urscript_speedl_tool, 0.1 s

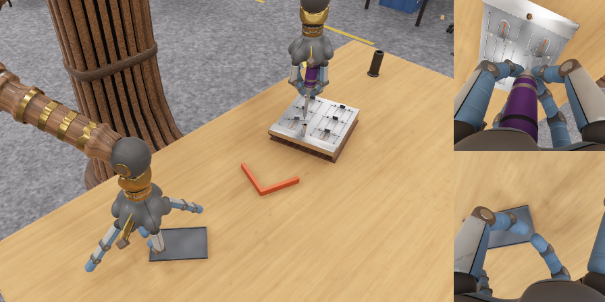R -190 813 560, -1 100 0, -58 0 82, 13, tips 0 -16 163, 146 0 158, 0 16 163, -146 0 157. L 255 680 1032, 6 100 -5, -82 2 -57, 16, tips 0 18 176, 22 -3 178, -4 -17 176, -15 2 177. Base. Camera 1630, 0 68 74, 100 0 0

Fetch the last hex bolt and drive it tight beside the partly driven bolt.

speedl(in_tool([0.000, 0.000, 0.000, 0.00, 0.00, 0.00]), a=5) # right
rq_move(238) # right
set_thumb([0.000, 0.000, 0.000]) # right
set_index([0.000, 0.000, 0.000]) # right
set_middle([0.000, 0.000, 0.000]) # right
set_ring([0.000, 0.000, 0.000]) # right
speedl(in_tool([-0.024, -0.025, 0.001, 0.00, 0.00, 0.00]), a=5) # left
rq_move(253) # left
set_thumb([0.000, 0.000, 0.000]) # left
set_index([0.000, 0.000, 0.000]) # left
set_middle([0.000, 0.000, 0.000]) # left
set_ring([0.000, 0.000, 0.000]) # left
set_base([0.000, 0.000, 0.00])
